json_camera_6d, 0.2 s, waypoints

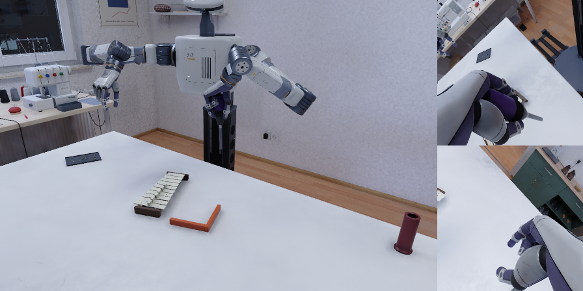R -425 -156 1228, -1 92 38, -40 35 -85, 23, tips 15 20 124, 15 73 125, 6 44 74, -10 40 66, -21 39 60. L 2 -113 1138, 3 94 35, 79 19 -59, 28, tips 16 -22 124, 24 -66 125, 7 -64 125, -10 -43 56, -22 -41 51. Base. Camera 617, 1 -93 -38
{"right": {"position": [-0.425, -0.156, 1.228], "rotation": [0.918, 0.157, -0.364, -0.396, 0.347, -0.850], "gripper": 0.023, "thumb": [0.015, 0.020, 0.124], "index": [0.015, 0.073, 0.125], "middle": [0.006, 0.044, 0.074], "ring": [-0.010, 0.040, 0.066], "little": [-0.021, 0.039, 0.060]}, "left": {"position": [0.002, -0.113, 1.138], "rotation": [0.619, -0.293, 0.729, 0.785, 0.193, -0.589], "gripper": 0.028, "thumb": [0.016, -0.022, 0.124], "index": [0.024, -0.066, 0.125], "middle": [0.007, -0.064, 0.125], "ring": [-0.010, -0.043, 0.056], "little": [-0.022, -0.041, 0.051]}, "base": [0.000, 0.000, 0.000]}

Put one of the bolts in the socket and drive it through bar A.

{"right": {"position": [-0.424, -0.156, 1.228], "rotation": [0.918, 0.154, -0.366, -0.397, 0.346, -0.850], "gripper": 0.024, "thumb": [0.015, 0.020, 0.124], "index": [0.015, 0.073, 0.125], "middle": [0.006, 0.043, 0.074], "ring": [-0.010, 0.040, 0.066], "little": [-0.021, 0.039, 0.060]}, "left": {"position": [0.003, -0.114, 1.137], "rotation": [0.618, -0.294, 0.729, 0.785, 0.193, -0.588], "gripper": 0.014, "thumb": [0.018, -0.054, 0.113], "index": [0.021, -0.048, 0.119], "middle": [0.005, -0.047, 0.117], "ring": [-0.010, -0.043, 0.056], "little": [-0.021, -0.041, 0.051]}, "base": [-0.009, -0.040, 0.013]}
